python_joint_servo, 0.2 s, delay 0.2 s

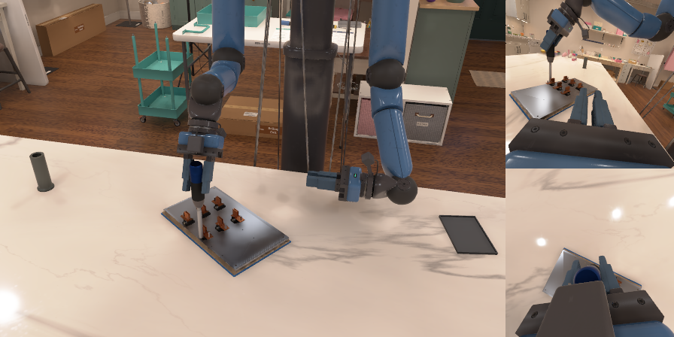R joints -8 2 101 -4 -72 8, 563 -164 175, 52 1 -85, 0 -100 -1, 35. L joints 16 5 51 81 -103 55, 382 81 122, 1 -100 0, -100 -1 0, 14. Torso joints 785. Camera 1369 166 747, -83 -20 -52, -24 97 0
right.servo_j([-0.134, 0.042, 1.762, -0.064, -1.256, 0.144])
right.gripper.move(0.035)
left.servo_j([0.284, 0.094, 0.883, 1.409, -1.803, 0.962])
left.gripper.move(0.014)
torso.move(0.785)

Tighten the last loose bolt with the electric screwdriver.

right.servo_j([-0.134, 0.044, 1.778, -0.062, -1.277, 0.143])
right.gripper.move(0.000)
left.servo_j([0.286, 0.090, 0.889, 1.408, -1.804, 0.963])
